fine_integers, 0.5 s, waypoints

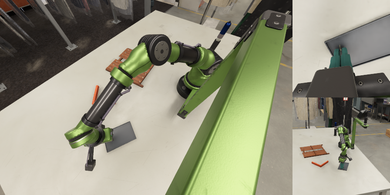R 196 516 21, 3 -4 -100, -66 -75 1, 6. Camera 19 448 528, 28 -38 -88, -80 -59 0
19604,51552,2071,29149,-10947,681,598

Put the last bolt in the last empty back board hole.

22681,39825,5766,31118,-3817,-4066,0
